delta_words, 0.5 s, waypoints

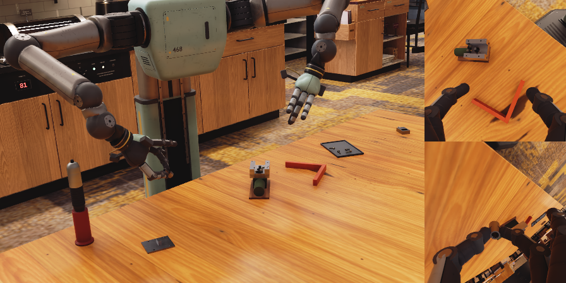R -169 553 1418, 60 72 35, 10 -51 85, 8, tips 0 -14 144, 23 78 145, 0 12 146, -23 87 141. L 221 486 1621, -47 85 -26, 7 33 94, 81, tips 0 54 145, 23 -102 129, 0 -44 146, -23 -103 129. Base. Camera 660, -2 32 95, 100 6 0

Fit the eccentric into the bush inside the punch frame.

R right 87 up 48 away 66 tipaway 8 ccw 6 tipright 35 close 8t500512495m500482492 L left 79 down 3 near 30 tipnear 17 cw 6 tipleft 19 close 36t500484500i500500500m500522500 B500500500
